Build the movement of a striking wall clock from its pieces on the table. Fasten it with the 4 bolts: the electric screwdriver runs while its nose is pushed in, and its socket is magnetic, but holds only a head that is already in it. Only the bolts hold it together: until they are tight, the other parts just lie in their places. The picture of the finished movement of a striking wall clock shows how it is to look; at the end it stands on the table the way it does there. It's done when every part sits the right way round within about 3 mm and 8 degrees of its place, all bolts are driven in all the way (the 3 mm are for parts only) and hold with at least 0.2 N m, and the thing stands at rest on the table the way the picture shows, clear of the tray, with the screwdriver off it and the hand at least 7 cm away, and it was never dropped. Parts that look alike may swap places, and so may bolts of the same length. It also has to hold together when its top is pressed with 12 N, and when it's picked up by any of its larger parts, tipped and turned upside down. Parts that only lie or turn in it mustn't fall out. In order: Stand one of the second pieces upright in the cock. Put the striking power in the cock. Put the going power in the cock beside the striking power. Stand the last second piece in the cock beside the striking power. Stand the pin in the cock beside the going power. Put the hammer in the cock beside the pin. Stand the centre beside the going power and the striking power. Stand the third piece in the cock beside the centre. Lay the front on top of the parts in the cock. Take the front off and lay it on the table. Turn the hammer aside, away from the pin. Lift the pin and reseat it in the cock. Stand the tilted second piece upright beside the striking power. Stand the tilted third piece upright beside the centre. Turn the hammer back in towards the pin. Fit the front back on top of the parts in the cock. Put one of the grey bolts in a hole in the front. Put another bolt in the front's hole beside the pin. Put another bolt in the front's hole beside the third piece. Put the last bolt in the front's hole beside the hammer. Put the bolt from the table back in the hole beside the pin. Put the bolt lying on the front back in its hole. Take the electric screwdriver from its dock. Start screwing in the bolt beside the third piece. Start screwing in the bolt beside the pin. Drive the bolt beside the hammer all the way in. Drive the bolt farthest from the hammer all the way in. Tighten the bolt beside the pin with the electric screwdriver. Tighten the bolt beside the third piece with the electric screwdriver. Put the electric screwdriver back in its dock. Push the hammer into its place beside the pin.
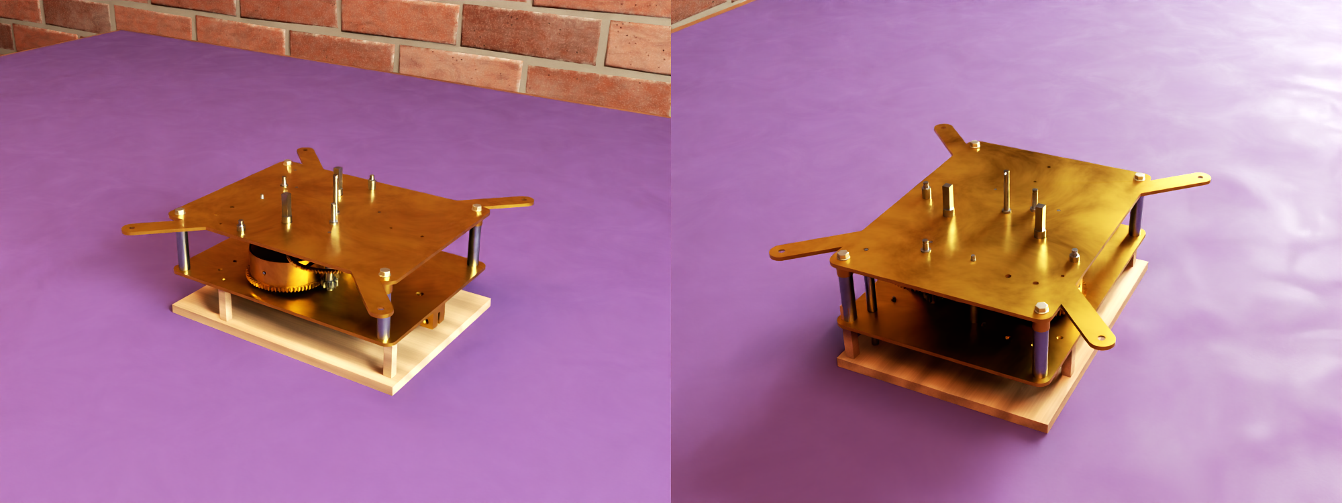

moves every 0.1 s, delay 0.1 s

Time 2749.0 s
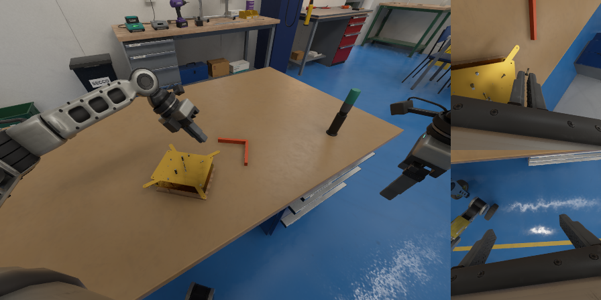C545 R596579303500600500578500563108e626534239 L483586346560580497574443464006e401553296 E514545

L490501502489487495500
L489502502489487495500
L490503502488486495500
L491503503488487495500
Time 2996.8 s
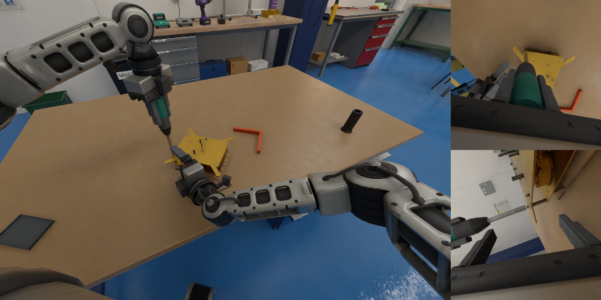C545 R463599333438518577505598481107e562559285 L456568348500600500535500594034e403532303 E514545

Re500500501 L500500500501515500500
L499499499500516500500e499498499
Re501502501 L499499500500516500500
R500499500 L500499500501515500500e498497499
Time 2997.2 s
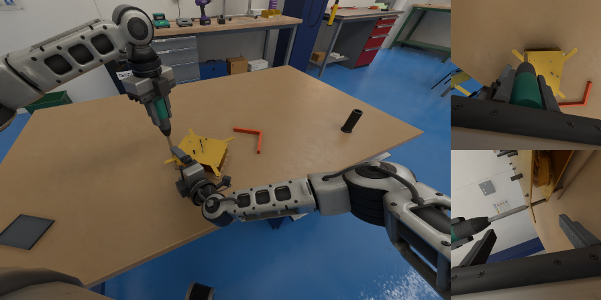C545 R463599333438518577505598481107e562559285 L456569348500600500550500586034e402532303 E514545

L499500499500510500500
hold
hold
hold
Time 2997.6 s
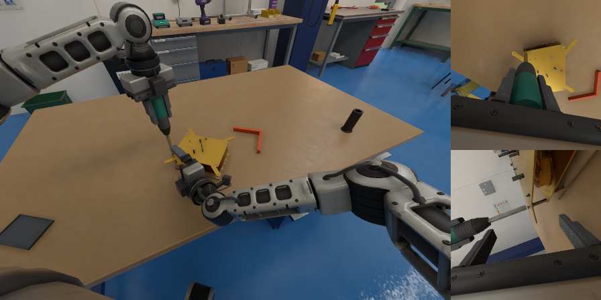C545 R463598333438518577505598481107e562559285 L456568348500600500565499576034e402531302 E514545

hold
hold
L500500500
hold
